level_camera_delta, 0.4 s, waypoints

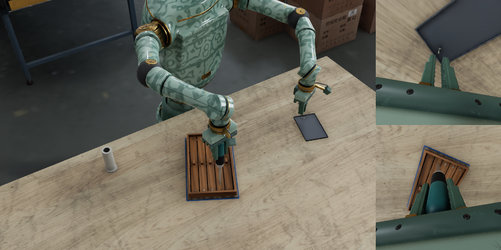R 47 1155 1054, 0 100 0, -81 0 -59, 31. L 414 1329 1444, -2 100 0, -58 -1 -82, 12. Base. Camera 1374, -4 69 72, 100 5 0

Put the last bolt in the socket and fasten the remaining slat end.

R501504500500500500469 L502503498 B500500500
